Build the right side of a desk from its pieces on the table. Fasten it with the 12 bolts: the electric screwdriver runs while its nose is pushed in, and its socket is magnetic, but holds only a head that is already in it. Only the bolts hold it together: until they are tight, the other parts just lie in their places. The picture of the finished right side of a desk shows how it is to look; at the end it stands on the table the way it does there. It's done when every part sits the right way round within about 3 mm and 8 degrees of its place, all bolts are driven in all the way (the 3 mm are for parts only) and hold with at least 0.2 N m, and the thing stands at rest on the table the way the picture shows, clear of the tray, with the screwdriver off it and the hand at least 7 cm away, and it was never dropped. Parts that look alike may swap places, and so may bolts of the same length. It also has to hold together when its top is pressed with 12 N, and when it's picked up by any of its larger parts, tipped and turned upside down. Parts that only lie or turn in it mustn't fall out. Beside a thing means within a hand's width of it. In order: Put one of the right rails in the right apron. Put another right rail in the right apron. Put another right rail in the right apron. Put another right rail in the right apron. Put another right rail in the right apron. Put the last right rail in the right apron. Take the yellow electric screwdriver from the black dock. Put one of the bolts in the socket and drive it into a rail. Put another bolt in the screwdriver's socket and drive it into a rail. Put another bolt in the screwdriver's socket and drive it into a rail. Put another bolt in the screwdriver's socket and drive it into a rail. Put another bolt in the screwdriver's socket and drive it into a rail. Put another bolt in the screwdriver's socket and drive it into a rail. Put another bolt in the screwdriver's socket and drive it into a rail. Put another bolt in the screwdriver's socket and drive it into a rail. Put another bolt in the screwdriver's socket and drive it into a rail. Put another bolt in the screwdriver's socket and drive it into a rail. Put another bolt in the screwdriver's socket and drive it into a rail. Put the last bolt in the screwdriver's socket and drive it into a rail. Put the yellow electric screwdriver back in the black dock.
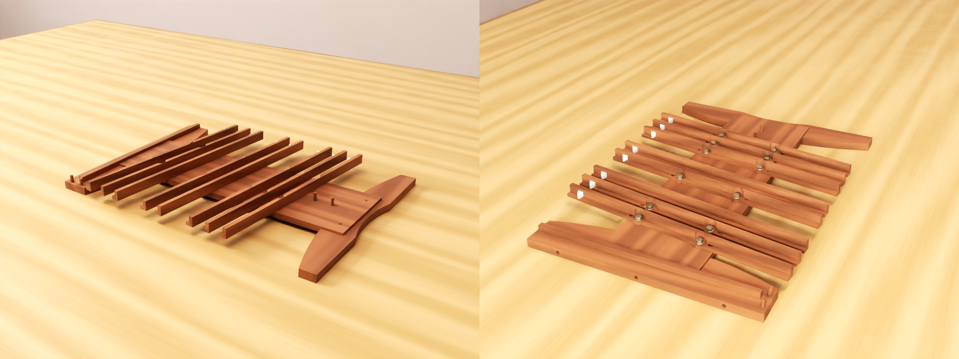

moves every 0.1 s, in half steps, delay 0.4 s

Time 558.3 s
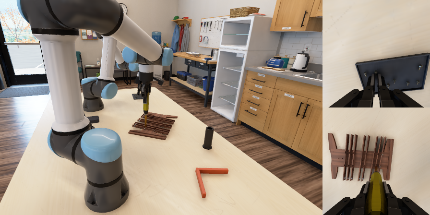C522 R482585488499600498479498402029 L451626647483598498511500401002

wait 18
L502498501
L502482501
L504464502
L503442497
L505432489497502501500
L515446456489514500500
L523472418479528502500
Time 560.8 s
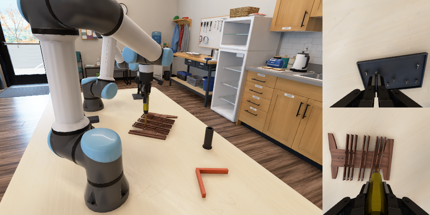C522 R482585488499600498479498402029 L451623647483599498511500401002

L526490402475534502500
L524500401474534500500
L524504401473534497500
L526504402474534495500
L525504398474534495500
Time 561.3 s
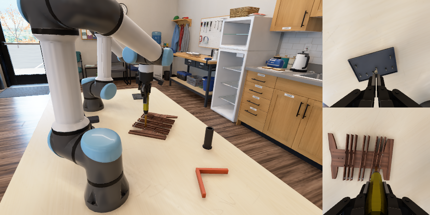C522 R482585488499600498479498402029 L455611635482598492497491400002

L526502396472534494500
L524502395473534492500
L524502397474532491500
L526504396472532490500
L527504398470532489500
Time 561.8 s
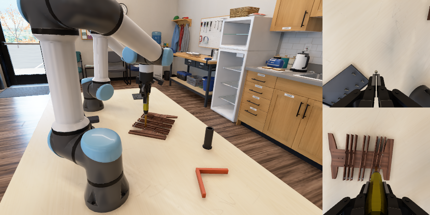C522 R482585488499600498479498402029 L462611607479595476465470411002

L527504398471532487500
L525502399472530485500
L524504401472530485500
L526506400472530483500
L526506402472528483500
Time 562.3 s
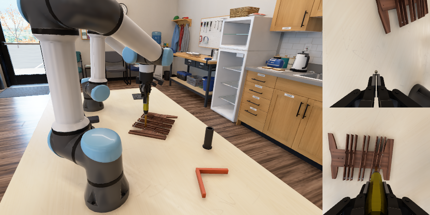C522 R482585488499600498479498402029 L469612580477589460438455436002

L526504400471528481500
L527502398471526481500
L527502398472526479500
L527502398470526478500
L527504398470524478500
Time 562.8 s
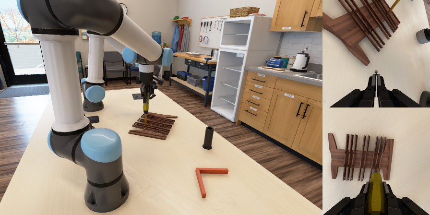C522 R482585488499600498479498402029 L475613553475581446417454468002

L525504399471522476500
L523504399472522475500
L522504400472522475500
L523504399470520474500
L521504407472518475500
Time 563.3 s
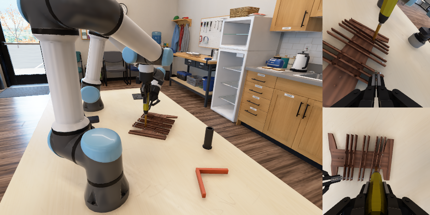C522 R482585488499600498479498402029 L483613525475570434406467501002

L520504419476514476500
L517514442483510484500
L510528463489506491500
L506530481493502495500
L503526493
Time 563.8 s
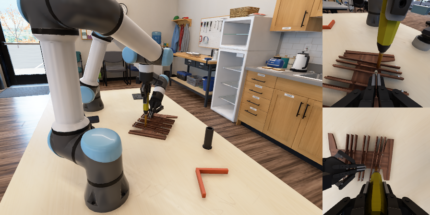C522 R482585488499600498479498402029 L488614498475558423404492526002

L501518498
hold
L500506500
L498506499
L498506499
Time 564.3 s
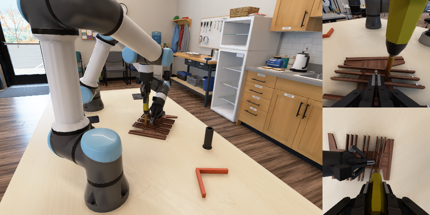C522 R482585488499600498479498402029 L490620491475554420405500530002

hold
hold
hold
hold
hold
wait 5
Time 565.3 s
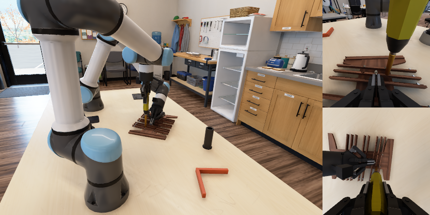C522 R482585488499600498479498402029 L490621491475554420404500530002

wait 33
R500508500
R499498497
R497486497
R497476497
R497464501
R495450517
R490448537 L499498502
R481460564 L499484506
R474474585 L501472518
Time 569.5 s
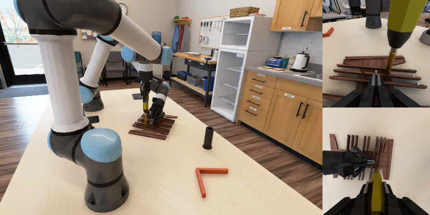C522 R482582487500600499479499402029 L490621491475554420404500530002

R472484593 L503476547496500500500
R478484595 L506488575492500503500
R489484595503500503500 L508496591491500505500
R504484596 L511498599492502503500
R521486592 L511498603490502502500
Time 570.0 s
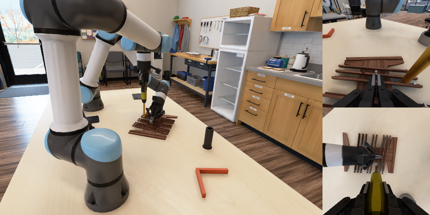C522 R478572500500600499479499402029 L490618493476555420404500529002

R536488588 L509498604489502504500
R550488579502500501500 L509496604491502505500
R561488570 L512496601492502503500
R560488561502500501500 L511498594492502503500
R554490552 L509500585492502503500
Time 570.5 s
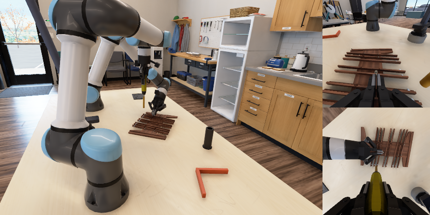C522 R477568526499600499479499402029 L493616517475548416404501529002

R546492544502500501500 L507502573494502504500
R538494534 L505502559495502502500
R524496524 L503502543
R515496515 L502502529497500501500
R508496506 L502502516
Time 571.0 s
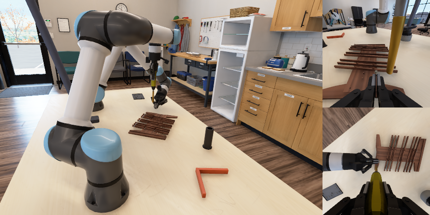C522 R492565544498600500479499402029 L495615543474540412404501529002

R504498502
R500498500
hold
hold
hold
